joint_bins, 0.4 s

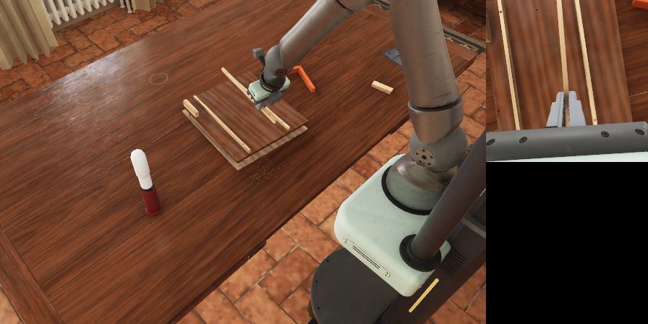R joints 1 26 14 123 -45 18 61, 527 63 109, 33 -6 -94, -17 -99 0, 6. Torso joints 489. Base. Camera -114 730 963, 47 -43 -77, -68 -73 0

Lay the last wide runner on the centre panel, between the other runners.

91 140 101 130 105 110 158 1 128 128 128 128
